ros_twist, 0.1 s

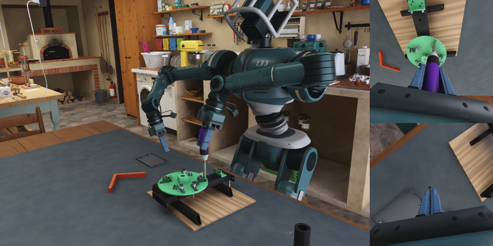R 351 -281 89, -10 34 -94, 44 86 26, 2. L 437 62 222, 32 -15 -94, 41 91 0, 29. Base. Camera 1094 800 584, -60 -75 -28, -77 63 -5

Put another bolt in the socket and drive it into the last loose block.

right_twist: {linear: {x: 0.008, y: 0.165, z: 0.041}, angular: {x: 0.67, y: 0.55, z: -0.61}}
right_gripper: {position: 0.000}
left_twist: {linear: {x: 0.001, y: -0.002, z: -0.007}, angular: {x: 0.00, y: 0.00, z: 0.00}}
left_gripper: {position: 0.000}
cmd_vel: {linear: {x: 0.000, y: 0.000}, angular: {z: 0.00}}
